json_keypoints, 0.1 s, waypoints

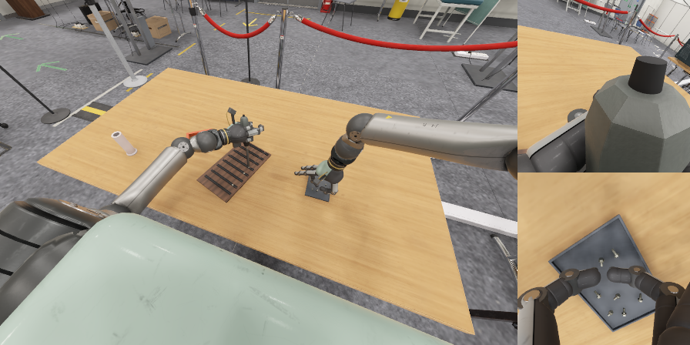R 537 -78 20, -8 10 -99, 45 89 5, 6, tips 0 -12 129, 23 103 129, 0 11 131, -23 102 129. L 653 214 155, 78 -60 -15, -54 -78 32, 0, tips 0 -2 138, 23 33 50, 0 16 77, -23 33 49. Base. Head 20 55. Camera 123 27 635, 54 20 -82, 35 -94 0
{"right": {"points": [546.6, -90.1, 139.1, 530.8, -89.7, 19.4, 542.3, -66.8, 20.7], "thumb": [0.0, -12.4, 128.7], "index": [23.0, 102.6, 129.1], "middle": [0.0, 11.0, 130.9], "ring": [-23.0, 102.4, 129.4]}, "left": {"points": [558.7, 286.5, 173.7, 647.2, 206.3, 158.5, 658.0, 221.9, 152.1], "thumb": [0.0, -2.3, 137.8], "index": [23.0, 32.7, 50.2], "middle": [0.0, 16.4, 76.6], "ring": [-23.0, 33.3, 49.5]}, "base": [0.0, 0.0, 0.000], "head": [0.354, 0.959]}

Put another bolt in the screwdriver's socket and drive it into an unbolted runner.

{"right": {"points": [545.9, -90.2, 129.0, 530.1, -89.1, 9.4, 541.4, -66.8, 10.8], "thumb": [0.0, -13.0, 129.3], "index": [23.0, 102.5, 129.2], "middle": [0.0, 10.6, 131.0], "ring": [-23.0, 102.7, 129.5]}, "left": {"points": [559.0, 287.0, 175.5, 647.2, 206.6, 159.2, 658.0, 222.2, 152.8], "thumb": [0.0, -17.5, 130.4], "index": [21.0, -12.3, 20.2], "middle": [1.0, -10.5, 20.7], "ring": [-21.0, -13.7, 19.5]}, "base": [0.2, -0.8, 0.000], "head": [0.350, 0.959]}
